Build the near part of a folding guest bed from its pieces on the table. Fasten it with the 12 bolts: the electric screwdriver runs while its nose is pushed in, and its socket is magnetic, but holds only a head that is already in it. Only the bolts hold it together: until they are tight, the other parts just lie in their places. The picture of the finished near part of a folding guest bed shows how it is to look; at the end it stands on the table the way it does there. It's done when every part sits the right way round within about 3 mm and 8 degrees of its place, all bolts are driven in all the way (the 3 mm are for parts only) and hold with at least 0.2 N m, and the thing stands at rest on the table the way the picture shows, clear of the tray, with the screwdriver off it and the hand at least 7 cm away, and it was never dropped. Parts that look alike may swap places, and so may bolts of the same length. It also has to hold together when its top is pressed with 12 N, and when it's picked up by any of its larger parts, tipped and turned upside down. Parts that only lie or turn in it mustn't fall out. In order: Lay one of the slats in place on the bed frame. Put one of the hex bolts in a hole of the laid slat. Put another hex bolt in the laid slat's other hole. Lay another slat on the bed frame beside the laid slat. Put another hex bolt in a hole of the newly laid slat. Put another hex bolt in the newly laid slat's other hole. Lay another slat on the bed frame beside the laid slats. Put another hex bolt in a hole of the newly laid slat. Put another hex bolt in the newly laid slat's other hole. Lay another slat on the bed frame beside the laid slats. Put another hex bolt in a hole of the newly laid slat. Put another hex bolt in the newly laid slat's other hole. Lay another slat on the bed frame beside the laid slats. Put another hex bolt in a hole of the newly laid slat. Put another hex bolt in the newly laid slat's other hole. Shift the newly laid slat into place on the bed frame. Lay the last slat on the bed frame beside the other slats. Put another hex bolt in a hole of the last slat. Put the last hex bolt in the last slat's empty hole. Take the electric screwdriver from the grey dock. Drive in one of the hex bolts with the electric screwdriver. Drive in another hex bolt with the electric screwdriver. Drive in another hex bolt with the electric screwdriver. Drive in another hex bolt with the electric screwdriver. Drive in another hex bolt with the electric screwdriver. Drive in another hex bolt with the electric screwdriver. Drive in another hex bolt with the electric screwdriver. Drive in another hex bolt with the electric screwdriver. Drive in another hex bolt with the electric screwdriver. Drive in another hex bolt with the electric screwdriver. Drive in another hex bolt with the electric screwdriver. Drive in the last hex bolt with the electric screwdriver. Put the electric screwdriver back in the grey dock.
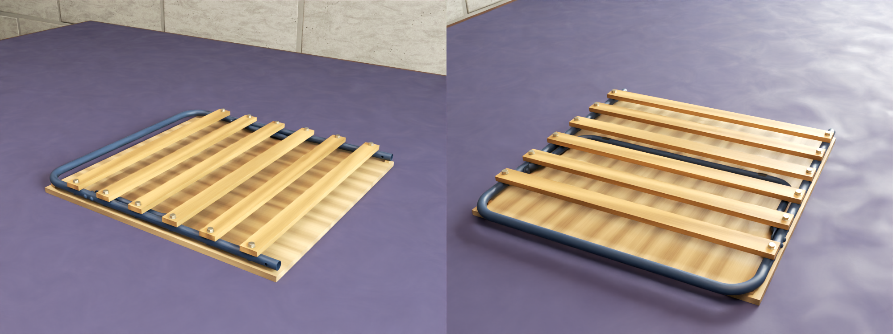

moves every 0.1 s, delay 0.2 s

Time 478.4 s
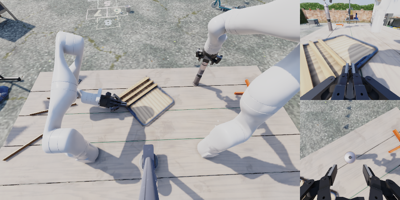C558 R583644404518590539589501455063e576530309 L458696358595532500499501400006e410599382

hold
hold
hold
hold
hold
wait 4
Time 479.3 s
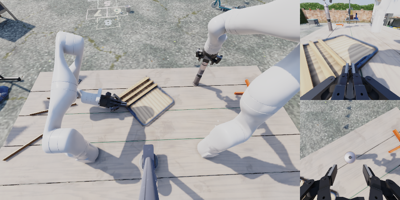C558 R583644404518590539589501455063e576530309 L458696358595532500499501400006e410599382

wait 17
L500500500500500500504
hold
hold
hold
L500499500
L500494499
L500488499
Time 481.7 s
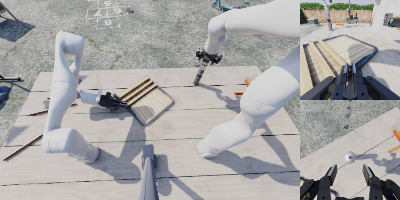C558 R583644404518590539589501455063e576530309 L458696358595532500499501400010e410599382

L494484496500500501500
L485484492500501503500
L471486487500503506500
L459489481500506509500
L451491479501509510500
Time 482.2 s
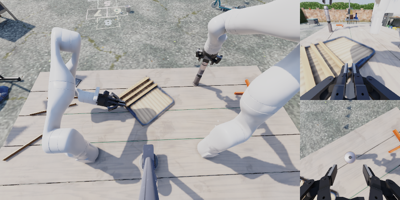C558 R583644404518590539589501455063e576530309 L454690355594535499498501400010e408589378

L448492479501512511500
L447494480501515512500
L446496482502518513500
L445497486503522513500
L444497490504526513500
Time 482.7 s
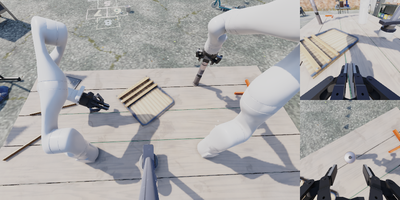C558 R583644404518590539589501455063e576530309 L428685345583553484480502402010e404575370

L447498494505529513500
L451499499506530512500
L457499503507531510500
L460499505507532509500
L464500508508532508500
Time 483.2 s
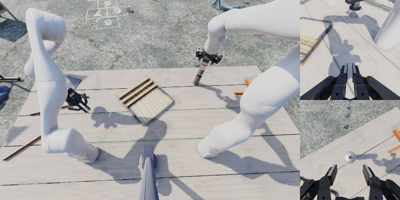C558 R583644404518590539589501455063e576530309 L400684342556571457438502422010e411568366

L467501511508531507500
L470501513508531506500
L472501514508532504500
L474501515509532503500
L475502516509532502500
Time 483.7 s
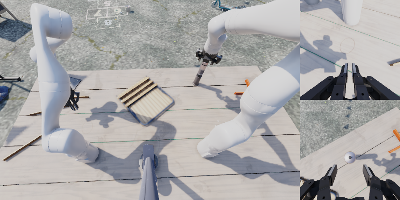C558 R583644404518590539589501455063e576530309 L383683347521583448406502466010e420563361

L477501517509532502500
L480501518508532501500
L482501519508532500500
L483501519507532499500
L484501520507531498500
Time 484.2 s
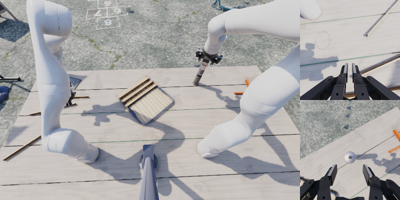C558 R583644404518590539589501455063e576530309 L371684355492590457402502521010e424556354

L484501520507531497500
L484500521506531496500
L486500521505531496500
L488500522505531496500
L489501520505530496500e473489484
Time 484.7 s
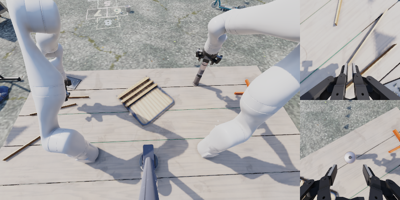C558 R583644404518590539589501455063e576530309 L363684366479595476429502570010e418549346

L490501520504528495500
L491502519503526495500
L492502520502526495500
L492502519502526496500
L493502519501526496500
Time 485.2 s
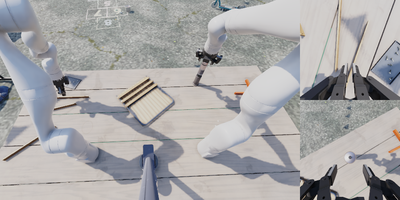C558 R583644404518590539589501455063e576530309 L359685376480598493473501596010e405546341

L494503519500526496500
L494503520500526495500
L494502520499527495500
L493502521499528496500
L494504523498529496500
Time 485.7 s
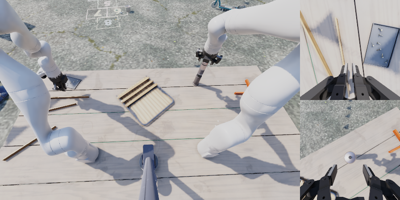C558 R583644404518590539589501455063e576530309 L356686386487599501521502598010e391548340

L493504523497529497500
L494504524496530497500
L495505525496530497500
L495506525495530497500
L495507524495530498500e480524516
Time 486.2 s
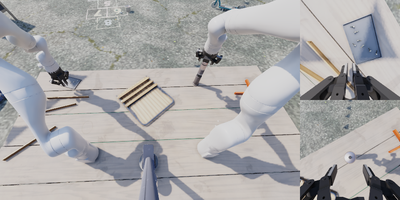C558 R583644404518590539589501455063e576530309 L353688397493600501568504573010e379556344

L496508524495529499500
L496509521495526499500
L498510518495522499500
L498512513496516500500
L500513508498509501500
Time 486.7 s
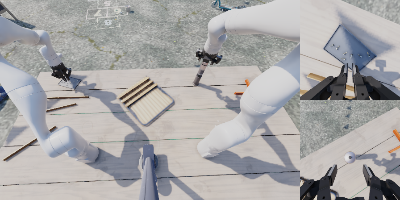C558 R583644404518590539589501455063e576530309 L350691408496600494595506529010e372568353

L500509504500504501500
L499504501
hold
L501500500
hold
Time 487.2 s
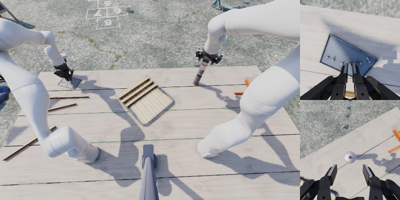C558 R583644404518590539589501455063e576530309 L349696411494599492598507517010e371572356

L500500500
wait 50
L500503500500499501500
L499508500501498503500
L500511500502498504500
L500510501502498504500
L500506501
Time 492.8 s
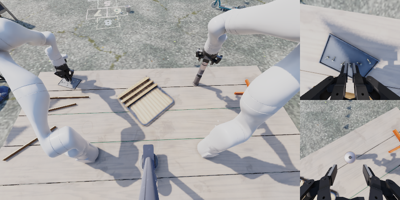C558 R583644404518590539589501455063e576530309 L349698411492599493598509519010e373572357

L500504501
L499503500
L500502500
hold
L500501500500500500497
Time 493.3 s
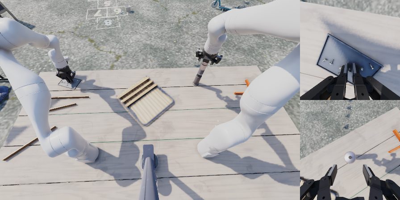C558 R583644404518590539589501455063e576530309 L349701411489599494597512521010e374572358

hold
hold
hold
L500501499500500500497
hold
hold
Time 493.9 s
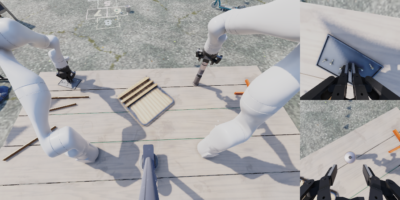C558 R583644404518590539589501455063e576530309 L349701411489599494597512521006e374572358

L500501500
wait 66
L500498500
L500492500
L504485505502501500500
L512480513505503501500
L524481520509505501500
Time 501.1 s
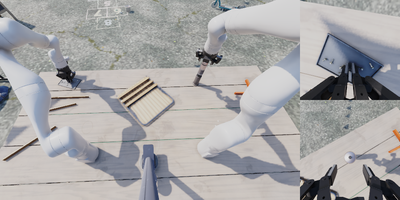C558 R583644404518590539589501455063e576530309 L349699411489599494597512521006e374571357

L534483528512506502500
L538484532515507502500
L543488533516508501500
L543490530516508501500
L546492530516509501500
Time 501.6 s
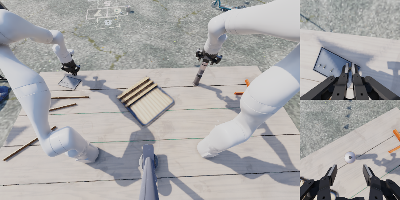C558 R583644404518590539589501455063e576530309 L364690424487598515599511513006e384561353

L547492528516509500500
L547493526516508499500
L548493524517508499500
L549494522516508499500
L549495520516507499500
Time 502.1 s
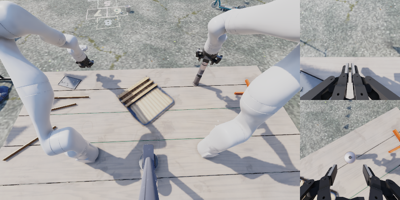C558 R583644404518590539589501455063e576530309 L388687439492590543600509501006e396556352

L547496518515507499500
L548497514514507498500
L549497511514507498500
L551497508514506497500
L552497504514506497500e547511508
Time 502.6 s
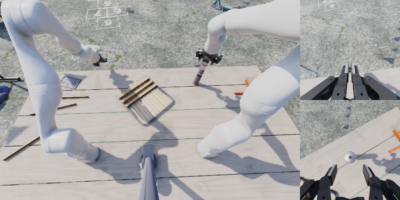C558 R583644404518590539589501455063e576530309 L413685449501575566599507490006e415557355

L553497499514506497500
L556499493513506497500
L555499490512505498500
L554500488511504498500
L553501485510504497500
